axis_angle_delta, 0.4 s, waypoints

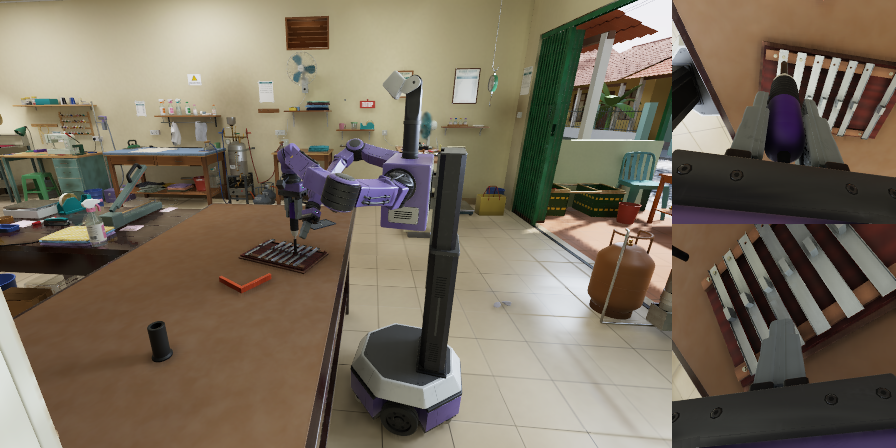R 474 106 72, 8 69 -72, 83 -45 -34, 0. L 428 286 226, 0 -2 -100, 98 -19 1, 30. Base. Camera -64 1325 581, 29 -90 -33, -95 -30 0

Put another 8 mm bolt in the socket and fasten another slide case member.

right position: 4.9 -18.2 -1.9; rotation: -0.38 0.56 -0.74 48.7
left position: 0.0 -0.1 0.0; rotation: 0.88 0.36 -0.30 0.1; gripper: 0.0
base: 0.0 0.0 0.0
